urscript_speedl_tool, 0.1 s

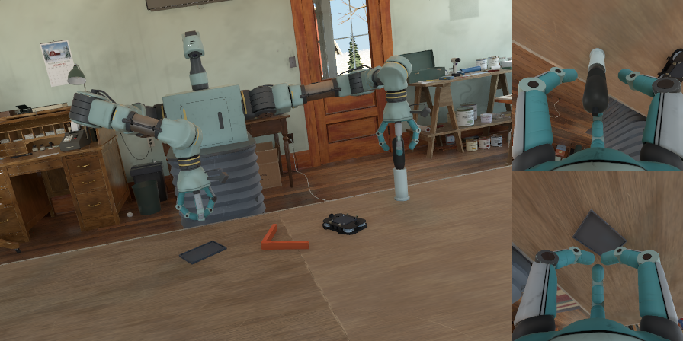R -217 387 1083, -1 100 0, -70 -1 -71, 12, tips 0 -14 133, 12 7 133, -12 7 133. L 404 318 1273, -1 100 3, -29 2 -96, 68, tips 0 42 144, 36 -21 144, -37 -21 144. Base. Camera 1247, -4 24 97, 99 15 0

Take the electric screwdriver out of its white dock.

speedl(in_tool([0.000, 0.000, 0.000, 0.00, 0.00, 0.00]), a=5) # right
rq_move(234) # right
set_thumb([0.000, 0.000, 0.000]) # right
set_index([0.000, 0.000, 0.000]) # right
set_middle([0.000, 0.000, 0.000]) # right
speedl(in_tool([0.001, 0.000, 0.037, 0.00, 0.00, 0.00]), a=5) # left
rq_move(133) # left
set_thumb([0.000, 0.000, 0.000]) # left
set_index([0.000, 0.000, 0.000]) # left
set_middle([0.000, 0.000, 0.000]) # left
set_base([0.000, 0.000, 0.00])
